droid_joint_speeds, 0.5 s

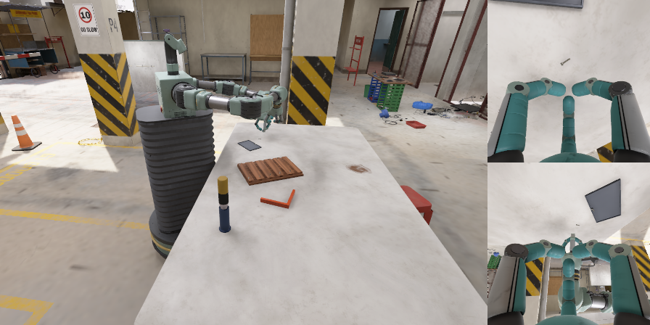R joints 89 55 -87 96 -92 73 64, 550 -210 205, 17 55 -82, -69 66 29, 14, tips 0 -15 133, 13 7 133, -13 7 133. L joints 81 -2 -94 46 -127 104 151, 599 7 57, -5 8 -100, -70 70 9, 12, tips 0 14 132, 12 -7 133, -12 -7 132. Torso joints 333. Base. Camera -172 -1520 702, 33 82 -47, 93 -38 0

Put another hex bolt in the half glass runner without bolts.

[-0.08, -0.01, 0.03, -0.01, -0.03, -0.04, -0.01, 0.90, 0.000, 0.000, 0.000, 0.000, 0.000, 0.000, 0.000, 0.000, 0.000, -0.06, -0.03, 0.01, -0.07, -0.03, -0.04, -0.02, 0.92, 0.000, 0.000, 0.000, 0.000, 0.000, 0.000, 0.000, 0.000, 0.000, -0.017, 0.000, 0.000, 0.000]
